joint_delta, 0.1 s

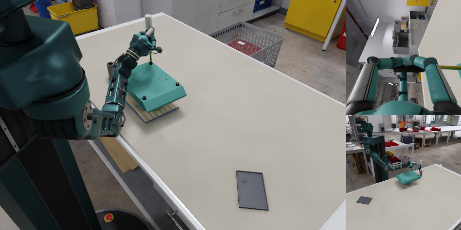R joints -106 37 71 -124 -39 -39, -15 704 287, 3 100 2, -47 3 -88, 15, tips 0 -8 144, 6 3 143, -28 16 153. Torso joints 546. Base. Camera 450 -329 813, -25 70 -67, 94 33 1

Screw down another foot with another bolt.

R500500497497497504485t500504498i489493492m537478477 B500500500
